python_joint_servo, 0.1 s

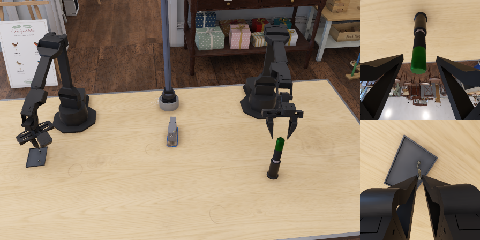R joints -22 -5 131 -5 58 -56, 297 -582 54, -9 -5 -100, -61 79 1, 8. L joints 10 -2 102 -1 51 1, 496 394 200, 48 -8 -87, 16 99 0, 56. Camera 1480 -94 1152, -76 8 -64, 10 99 0
right.servo_j([-0.380, -0.093, 2.290, -0.094, 1.008, -0.983])
right.gripper.move(0.008)
left.servo_j([0.175, -0.040, 1.786, -0.009, 0.887, 0.012])
left.gripper.move(0.056)

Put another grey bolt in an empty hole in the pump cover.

right.servo_j([-0.298, -0.175, 2.340, -0.008, 1.008, -1.030])
right.gripper.move(0.003)
